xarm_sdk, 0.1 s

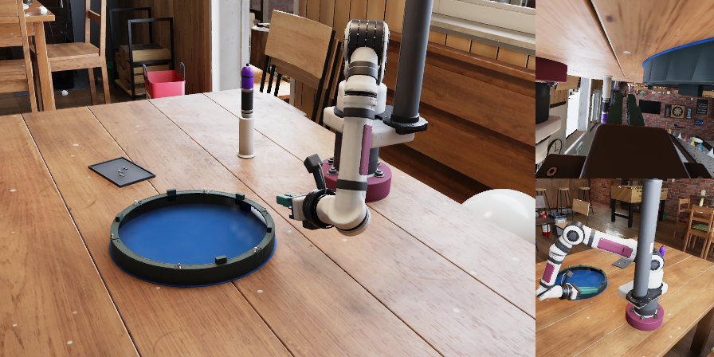R 242 101 64, -7 -94 -33, 100 -7 0, 6. Camera 787 1018 585, -44 -80 -41, -88 47 3
arm.set_servo_cartesian([242.1, 101.4, 64.1, -179.7, 71.0, 86.3])
arm.set_gripper_position(65)

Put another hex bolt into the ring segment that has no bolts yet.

arm.set_servo_cartesian([249.9, 99.3, 63.1, -179.7, 71.0, 86.3])
arm.set_gripper_position(1)
